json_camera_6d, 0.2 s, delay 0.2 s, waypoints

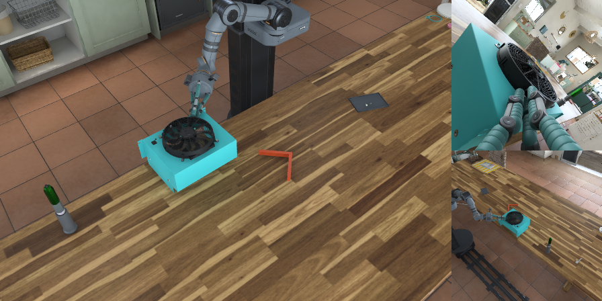R -123 -137 1595, -13 79 -60, -5 -61 -79, 8. Base. Camera 1205, -4 -69 -72
{"arm": {"position": [-0.123, -0.137, 1.595], "rotation": [0.990, 0.073, -0.120, -0.051, -0.605, -0.794], "gripper": 0.008}, "base": [0.000, 0.000, 0.000]}

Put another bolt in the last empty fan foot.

{"arm": {"position": [-0.123, -0.137, 1.594], "rotation": [0.991, 0.070, -0.113, -0.049, -0.599, -0.799], "gripper": 0.015}, "base": [0.000, 0.000, 0.000]}
